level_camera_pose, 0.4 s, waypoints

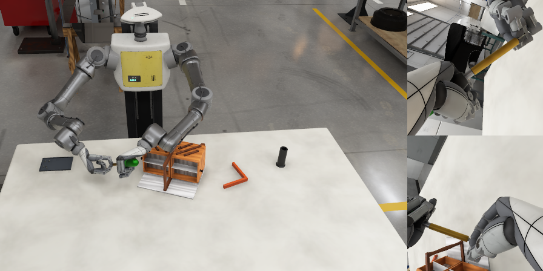R -349 1177 1320, 98 12 16, 2 75 -66, 0, tips 19 45 123, 20 56 124, 7 47 75, -11 45 66. L -275 1154 1202, -6 75 -66, 89 34 31, 0, tips 23 -65 115, 22 -42 71, 5 -40 72, -11 -39 64. Base. Camera 1333, 3 60 80, 100 -5 0
R413794580598512516502575434000t500500500i500500500m500500500r500500500 L431789551494575434589534531000t500500500i500500500m500500500r500500500 B500500500

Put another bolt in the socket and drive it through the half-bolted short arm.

R413795580598509519505576435000t501503499i500497498r500500499 L431789550494575434589534531000t502494495i500492490m500490493r499492493
